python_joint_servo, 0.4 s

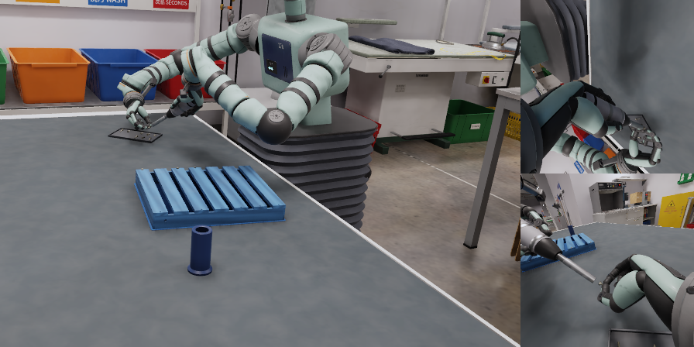R joints 53 51 -51 88 132 -49 9, 509 -75 57, -45 66 -60, 82 57 2, 0, tips 15 34 90, 16 45 92, 5 37 57. L joints 57 37 -35 113 119 -102 -94, 444 10 140, 44 -66 -60, 86 14 48, 25, tips 13 -18 104, 21 -55 105, 5 -56 106. Torso joints 184. Base. Camera 1025 1567 567, -46 -82 -35, -88 46 9
right.servo_j([0.917, 0.892, -0.888, 1.544, 2.310, -0.860, 0.161])
right.gripper.move(0.000)
right.move_thumb(0.015, 0.034, 0.090)
right.move_index(0.016, 0.045, 0.092)
right.move_middle(0.005, 0.037, 0.057)
left.servo_j([0.995, 0.643, -0.609, 1.973, 2.072, -1.782, -1.640])
left.gripper.move(0.025)
left.move_thumb(0.013, -0.018, 0.104)
left.move_index(0.021, -0.055, 0.105)
left.move_middle(0.005, -0.056, 0.106)
torso.move(0.184)
base.move(0.000, 0.000, 0.000)

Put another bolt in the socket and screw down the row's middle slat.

right.servo_j([0.915, 0.904, -0.892, 1.576, 2.295, -0.840, 0.181])
right.move_thumb(0.015, 0.036, 0.090)
right.move_index(0.016, 0.043, 0.091)
left.servo_j([0.996, 0.644, -0.609, 1.974, 2.073, -1.782, -1.639])
left.gripper.move(0.011)
left.move_thumb(0.015, -0.044, 0.096)
left.move_index(0.019, -0.043, 0.101)
left.move_middle(0.005, -0.042, 0.099)
